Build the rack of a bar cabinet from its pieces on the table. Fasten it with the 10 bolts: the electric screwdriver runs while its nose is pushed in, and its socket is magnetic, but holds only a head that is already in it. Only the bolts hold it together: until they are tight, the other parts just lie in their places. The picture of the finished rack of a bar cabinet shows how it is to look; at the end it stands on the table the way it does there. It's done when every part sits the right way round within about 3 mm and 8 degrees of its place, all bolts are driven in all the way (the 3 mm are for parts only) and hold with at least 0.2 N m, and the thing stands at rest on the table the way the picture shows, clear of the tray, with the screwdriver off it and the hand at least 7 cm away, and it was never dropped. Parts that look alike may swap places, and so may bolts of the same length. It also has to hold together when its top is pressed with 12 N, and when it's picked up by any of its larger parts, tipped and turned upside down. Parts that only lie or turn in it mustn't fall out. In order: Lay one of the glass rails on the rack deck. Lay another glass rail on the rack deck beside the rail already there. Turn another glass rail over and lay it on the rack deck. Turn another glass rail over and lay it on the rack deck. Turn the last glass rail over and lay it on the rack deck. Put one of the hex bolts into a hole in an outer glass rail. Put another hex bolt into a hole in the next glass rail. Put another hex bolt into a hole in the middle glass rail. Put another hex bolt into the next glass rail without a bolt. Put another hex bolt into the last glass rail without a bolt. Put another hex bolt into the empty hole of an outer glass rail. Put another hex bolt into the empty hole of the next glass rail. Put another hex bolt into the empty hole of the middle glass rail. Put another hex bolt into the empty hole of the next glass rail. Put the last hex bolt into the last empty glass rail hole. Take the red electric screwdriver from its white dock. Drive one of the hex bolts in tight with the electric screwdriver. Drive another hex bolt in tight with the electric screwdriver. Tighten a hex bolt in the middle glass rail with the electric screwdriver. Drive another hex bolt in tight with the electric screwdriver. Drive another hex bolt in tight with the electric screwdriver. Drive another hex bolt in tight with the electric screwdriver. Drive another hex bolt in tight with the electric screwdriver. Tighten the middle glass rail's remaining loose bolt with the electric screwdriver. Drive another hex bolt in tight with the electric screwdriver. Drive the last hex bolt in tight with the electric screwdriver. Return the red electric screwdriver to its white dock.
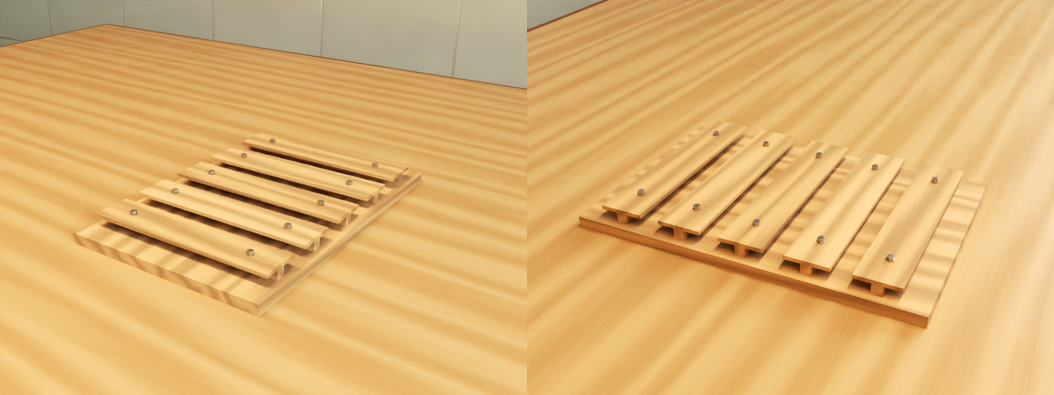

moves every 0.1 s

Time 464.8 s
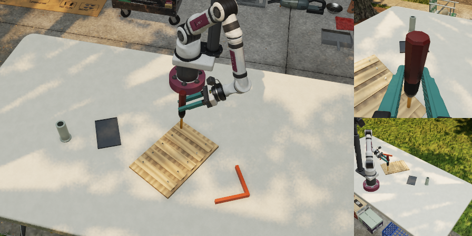C550 R506766487409540494494501600028

R500502500
hold
hold
hold
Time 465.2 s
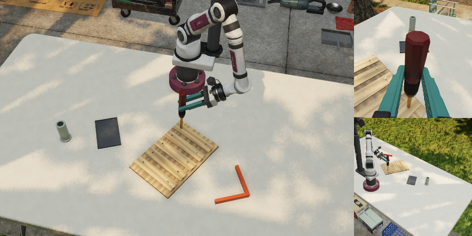C550 R506766487408540495495501600028

hold
R499501499
R499499498501500500500
R500498494505500500500
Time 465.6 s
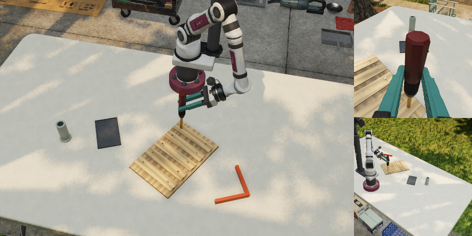C550 R506766487409540496495500600028

R500500488509500500500
R500502484513500500500
R501503481516499501500
R502504479517499501500
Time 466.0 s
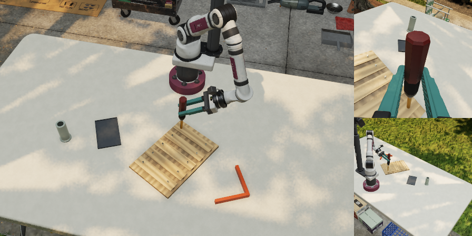C550 R506766481408540504496482598028

R502506479517499500500
R501506482514498500500
R500504487510498500500
R500501491506499500500
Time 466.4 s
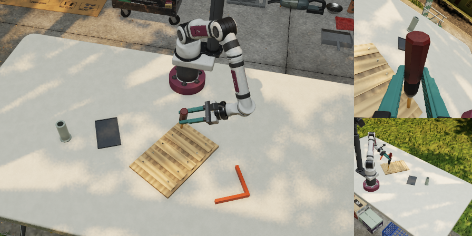C550 R507768473408538511496462592028

R500496494
R500494496
hold
hold
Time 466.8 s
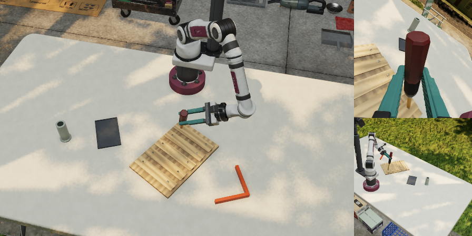C550 R506767471408537512495460591028

R500499500501500500500
hold
hold
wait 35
R500497500499500500500
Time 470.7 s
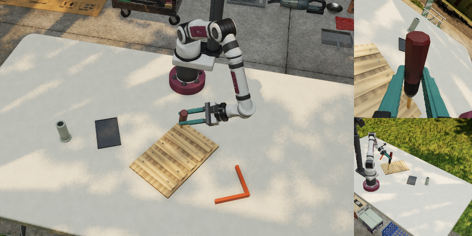C550 R506767471408537512495459591028

R498491500497500500500
R494485501494500500500
R489481504488500500500
R487481507483500499500
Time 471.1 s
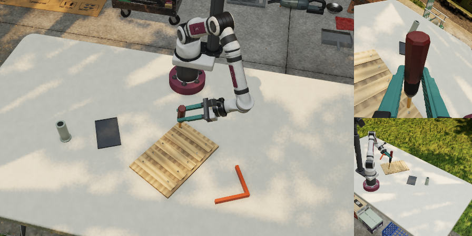C550 R504762472408539508495469595028

R486484509482501499500
R486489509483501499500
R487493507485501500500
R490496506488500500500
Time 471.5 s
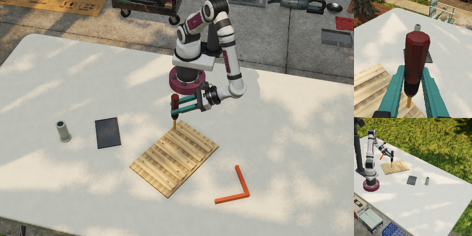C550 R498757476409541498495493600028

R494499504493500500500
R497501502497501500500
R499501500499501500500
hold
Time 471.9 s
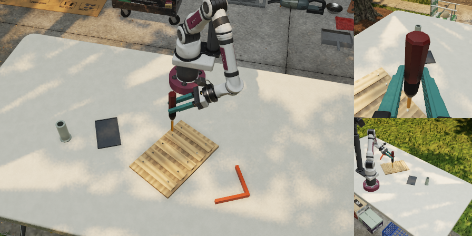C550 R496757477409541496495500600028

hold
hold
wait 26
R500502500
R500506500
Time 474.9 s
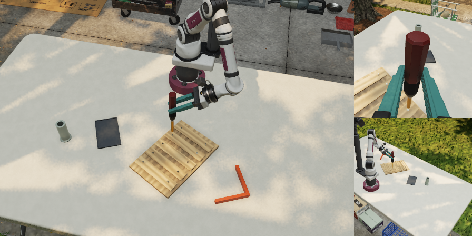C550 R496758477409541495495501600028

R500509500
R500510500
R500509500
R501507500
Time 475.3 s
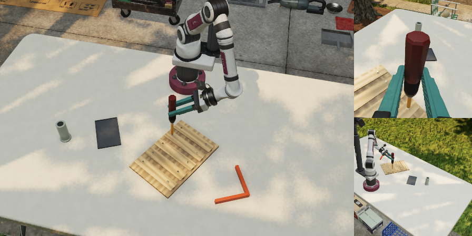C550 R496761477409541495495500600028

R501505500
R500504500
R500503500
R500502500
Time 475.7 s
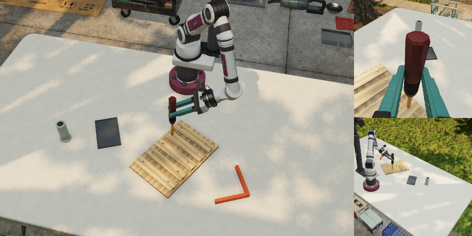C550 R496763477409541495495500600028

R500502499
R499503499
R499504500
hold
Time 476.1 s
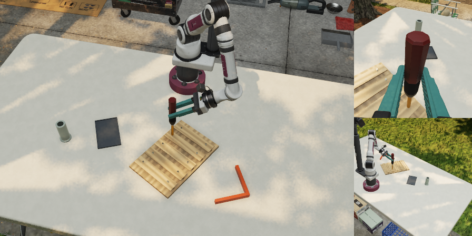C550 R496764476409541495495500600028

hold
hold
hold
R500499500
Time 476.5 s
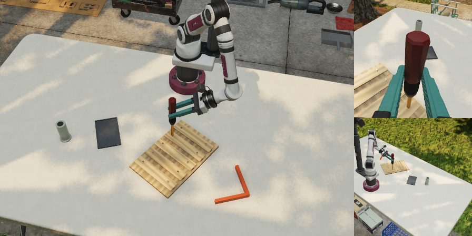C550 R496764476409541495495501600028

R500498500
hold
hold
hold
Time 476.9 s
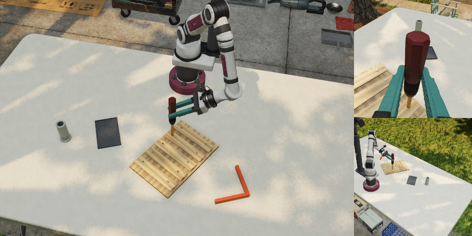C550 R496764476409541495495500600028

hold
hold
hold
hold
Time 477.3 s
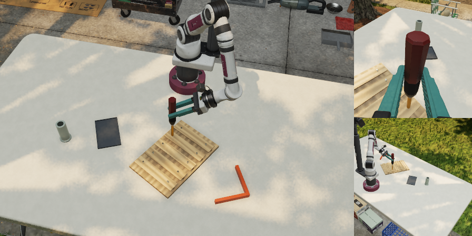C550 R496764476409541495495500600028

hold
hold
hold
R500500500
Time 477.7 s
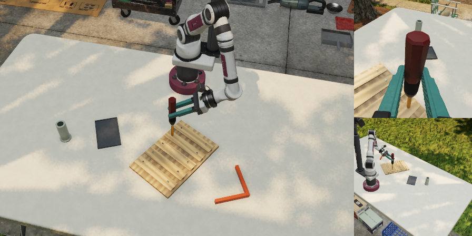C550 R496764476409541495495500600028

R500502500
R500503500
R500503500
hold
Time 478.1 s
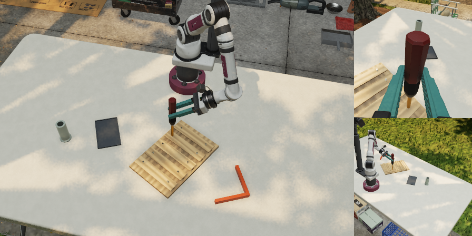C550 R496765476409541495495501600028

hold
hold
R500502500
hold
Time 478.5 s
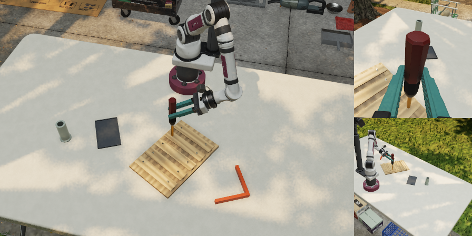C550 R496765476409541495495500600028

hold
R499502500
hold
R500502500
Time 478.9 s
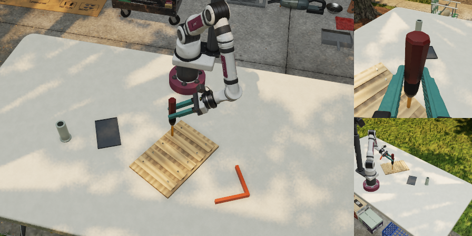C550 R496765476409541495495500600028

R500502500
hold
hold
R500502500
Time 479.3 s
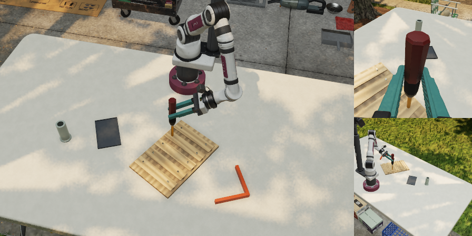C550 R496765476409541495495500600028

hold
hold
R499503500
hold
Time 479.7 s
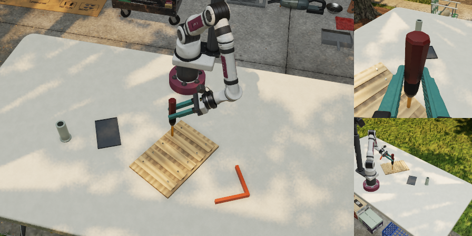C550 R496765476409541495495500600028

hold
R500501500
hold
R500502500
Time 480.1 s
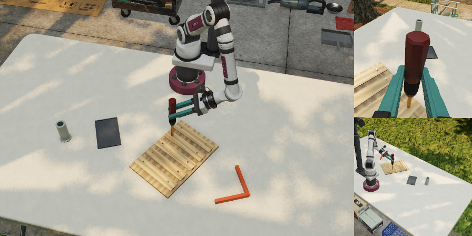C550 R496765476409541495495500600028

R500503500
hold
hold
hold
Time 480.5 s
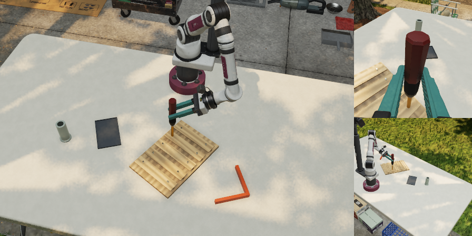C550 R496766476409541495495500600028

R499502500
hold
hold
R500502500
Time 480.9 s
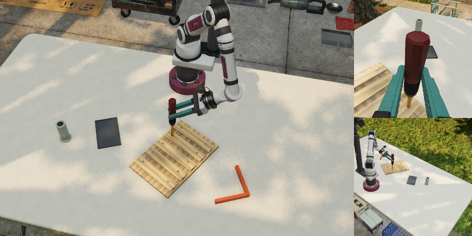C550 R496766476409541495495500600028

R500503500
hold
hold
hold
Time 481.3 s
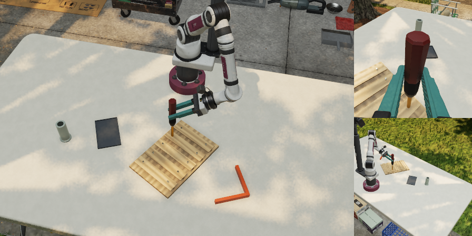C550 R496766476409541495495500600028

hold
hold
hold
hold
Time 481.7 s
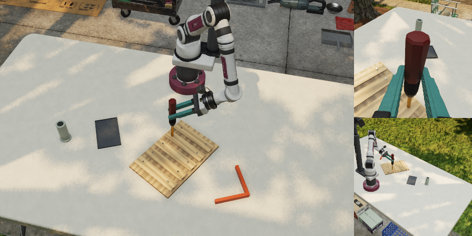C550 R496766476409541495495500600028

hold
hold
hold
R499503500
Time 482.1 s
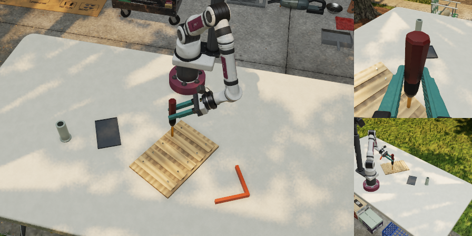C550 R496766476409541495495500600028

hold
R500502500
R500501500
hold
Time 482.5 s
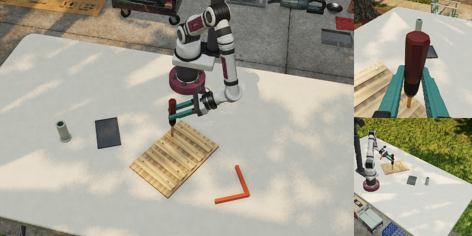C550 R496766476409541495495500600028

R499502500
hold
R500502500
R500502500
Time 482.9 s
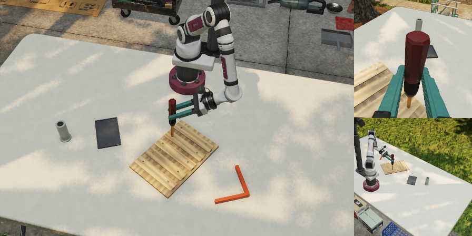C550 R496766476409541495495500600028

hold
hold
hold
R500503500
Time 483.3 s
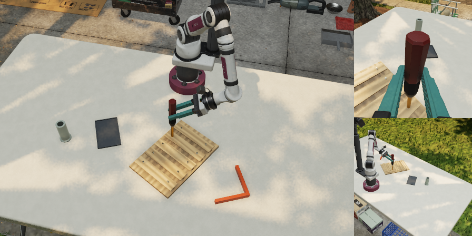C550 R496766476409541495495500600028

hold
hold
hold
hold
